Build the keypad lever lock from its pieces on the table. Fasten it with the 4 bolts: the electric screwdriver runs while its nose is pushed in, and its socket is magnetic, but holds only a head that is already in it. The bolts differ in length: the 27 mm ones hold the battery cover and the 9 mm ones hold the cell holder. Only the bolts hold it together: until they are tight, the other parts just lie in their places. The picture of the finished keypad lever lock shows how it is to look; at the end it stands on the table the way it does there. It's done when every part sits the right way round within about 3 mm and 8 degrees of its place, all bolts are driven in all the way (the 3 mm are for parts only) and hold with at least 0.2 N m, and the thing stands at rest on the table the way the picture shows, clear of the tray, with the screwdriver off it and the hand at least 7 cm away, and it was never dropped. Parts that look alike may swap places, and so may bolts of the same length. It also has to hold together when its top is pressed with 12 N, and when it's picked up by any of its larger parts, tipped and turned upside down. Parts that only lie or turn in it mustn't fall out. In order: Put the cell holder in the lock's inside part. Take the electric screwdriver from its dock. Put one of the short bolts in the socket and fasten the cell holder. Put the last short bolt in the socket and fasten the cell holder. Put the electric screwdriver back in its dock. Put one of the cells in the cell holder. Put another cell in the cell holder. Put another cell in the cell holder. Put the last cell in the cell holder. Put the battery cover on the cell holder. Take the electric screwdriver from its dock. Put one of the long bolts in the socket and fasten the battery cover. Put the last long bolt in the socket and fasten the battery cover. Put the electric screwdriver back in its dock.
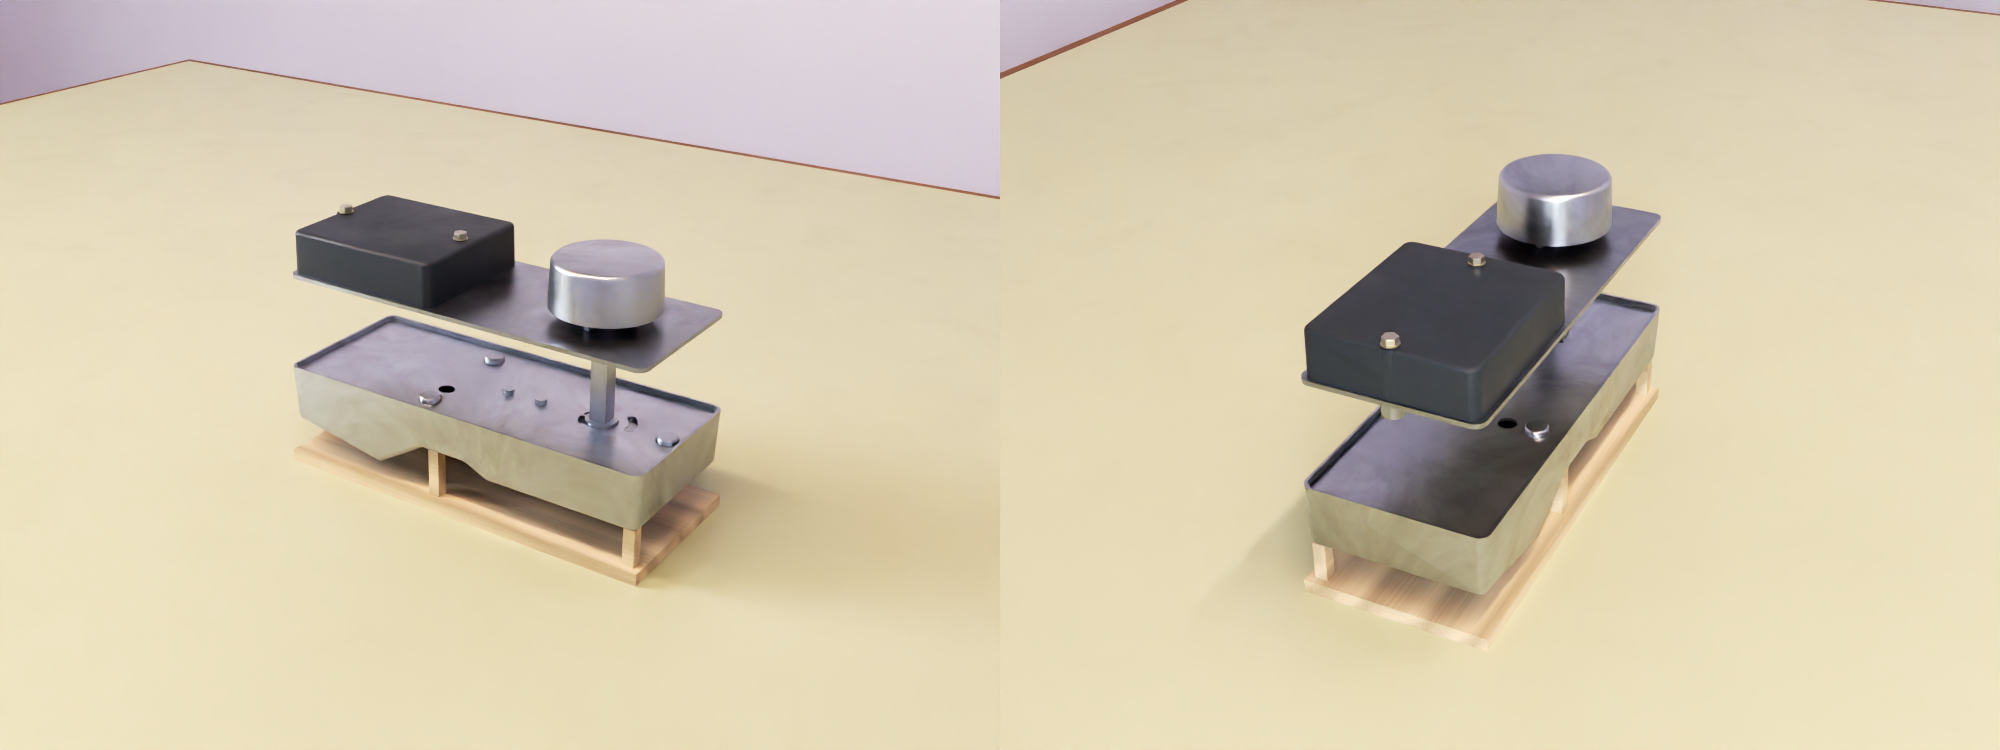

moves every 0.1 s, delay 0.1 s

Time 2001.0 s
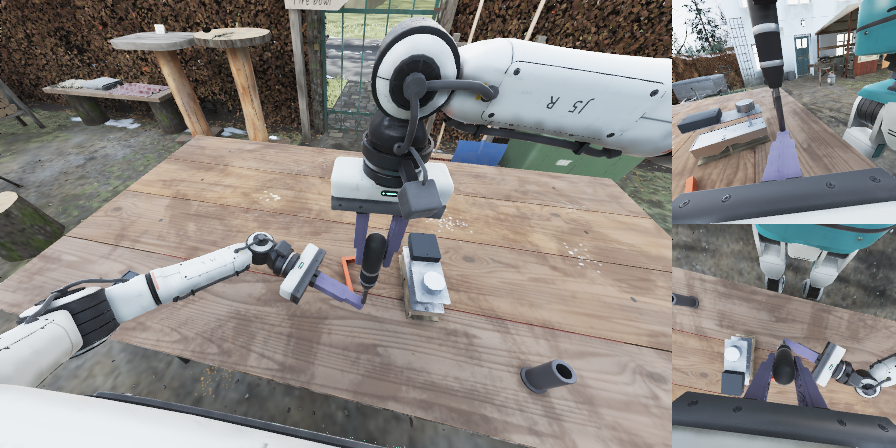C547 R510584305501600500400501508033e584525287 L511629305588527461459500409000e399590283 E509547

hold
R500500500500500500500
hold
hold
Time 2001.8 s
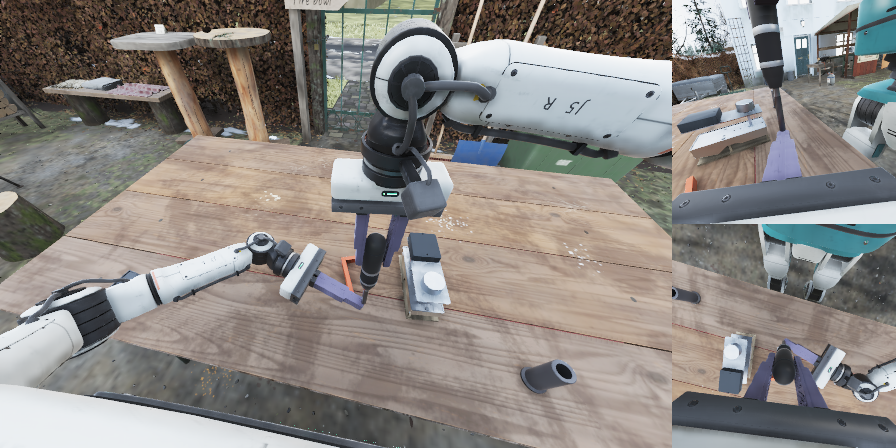C547 R510584305501600500400501506033e584530288 L511629305588526461459500409000e400590283 E509547

hold
hold
hold
hold
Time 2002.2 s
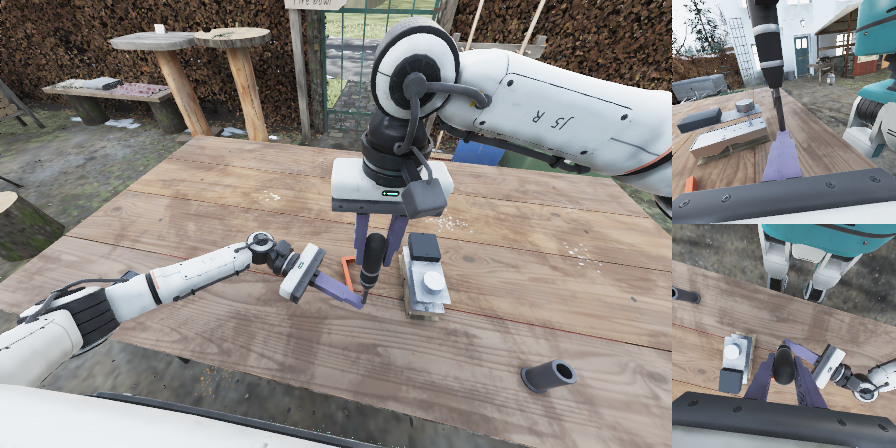C547 R510584305501600500400501506033e583532289 L511629305588527460459500409000e400590283 E509547

hold
hold
hold
hold
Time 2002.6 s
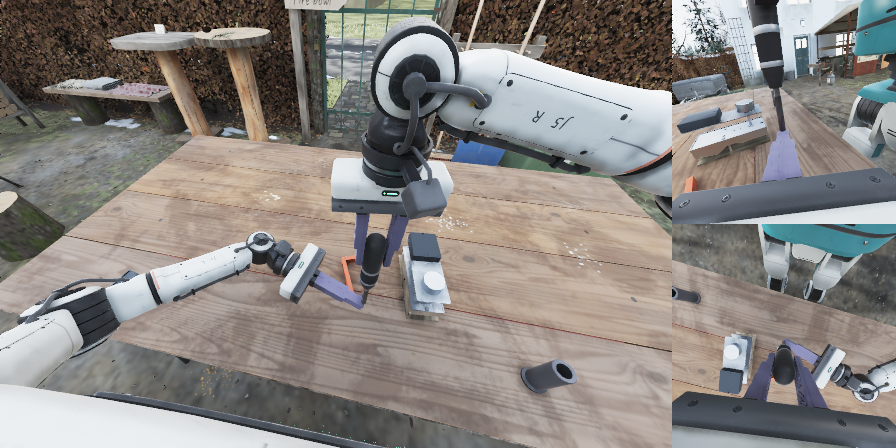C547 R510584305501600500400501506033e583532289 L511629305588527460459500409000e400590283 E509547

hold
hold
hold
hold
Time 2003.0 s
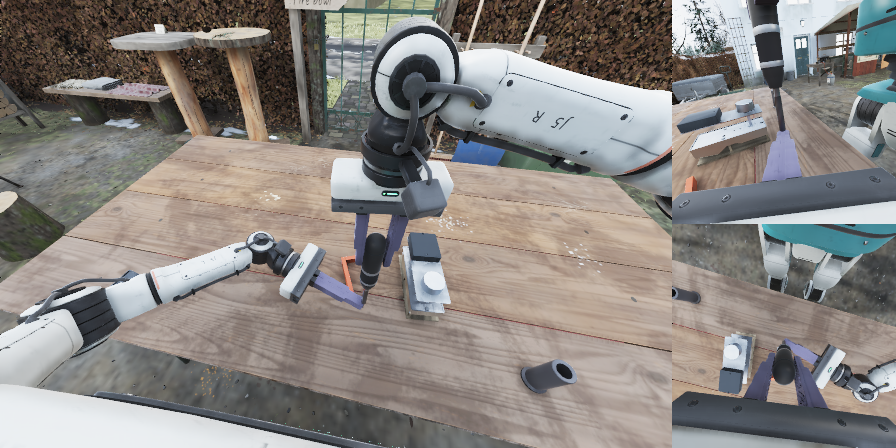C547 R510584305501600500400501506033e583532289 L511629305588527460459500409000e400590283 E509547

hold
hold
hold
hold
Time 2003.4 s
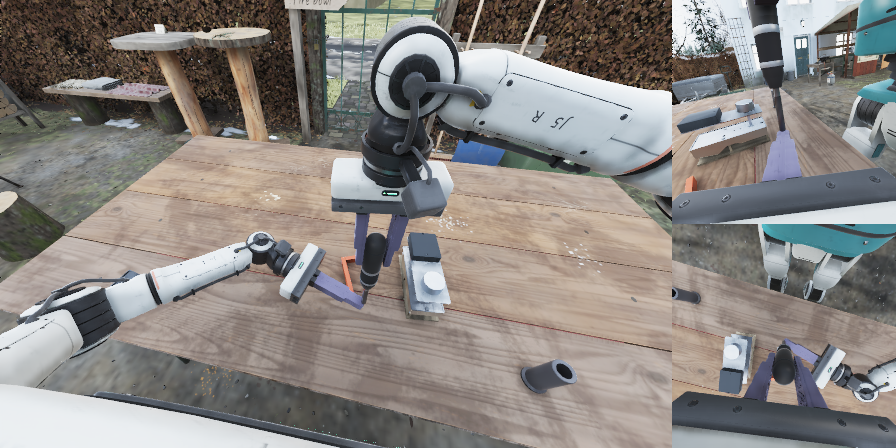C547 R510584305501600500400501506033e583532289 L511629305588527460459500409000e400590283 E509547

hold
hold
hold
hold
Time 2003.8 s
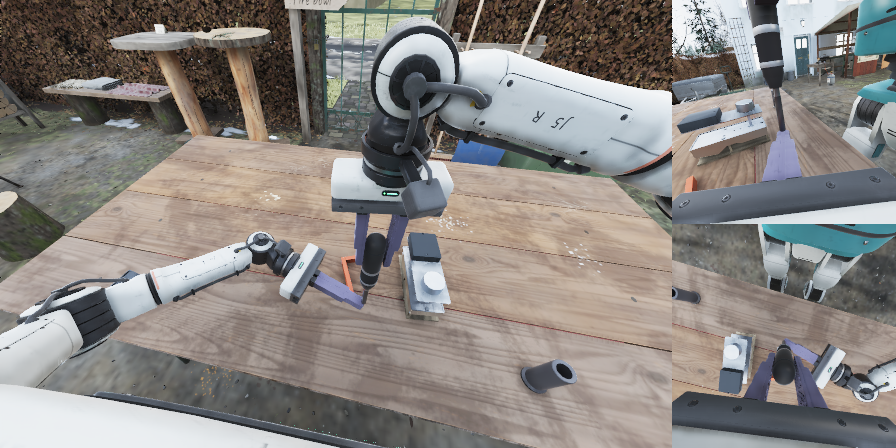C547 R510584305501600500400501506033e583532289 L511629305588527460459500409000e400590283 E509547

hold
hold
hold
hold
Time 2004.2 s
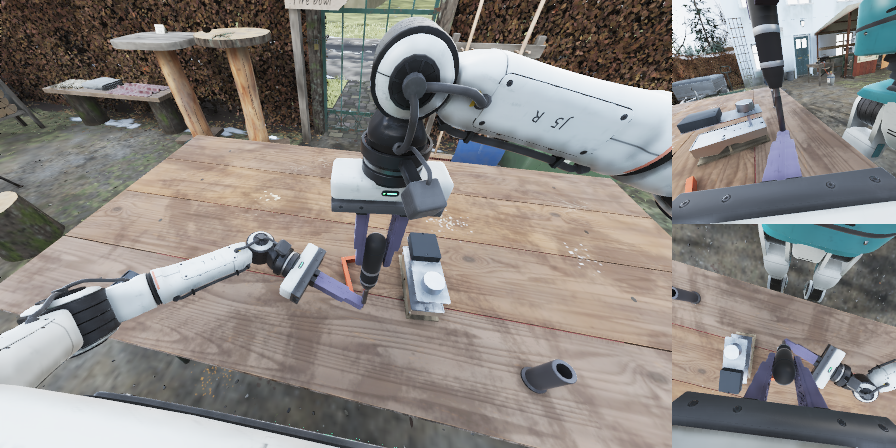C547 R510584305501600500400501506033e583532289 L511629305588527460459500409000e400590283 E509547

hold
hold
hold
hold
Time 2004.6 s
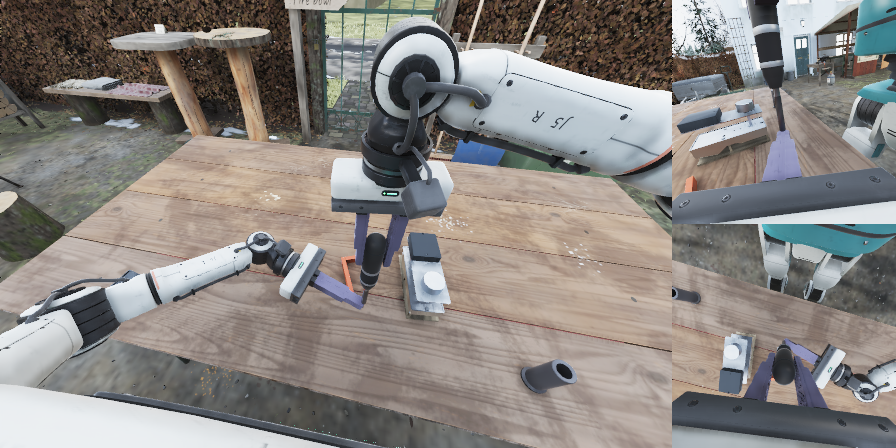C547 R510584305502600500400502506033e583532289 L511629305588527460459500409000e400590283 E509547

hold
hold
hold
hold
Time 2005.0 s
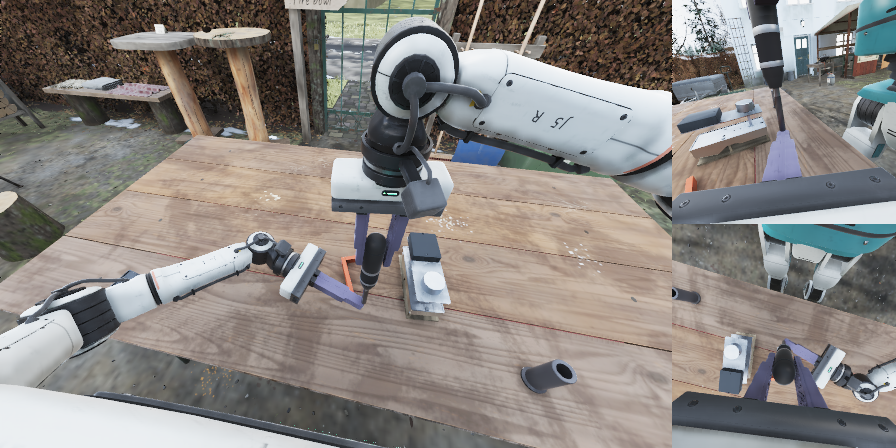C547 R510584305501600500400501506033e583532289 L511629305588526460459500409000e400590283 E509547

hold
hold
hold
hold
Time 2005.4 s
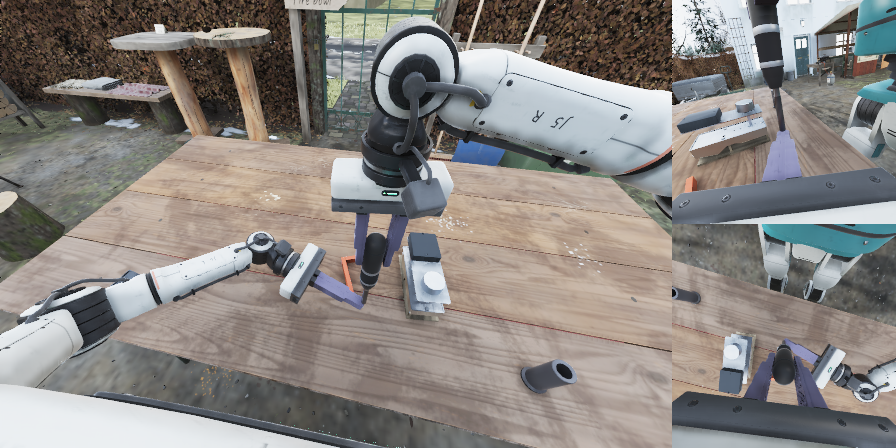C547 R510584305501600500400501506033e583532289 L511629305588527460459500409000e400590283 E509547

hold
hold
hold
hold
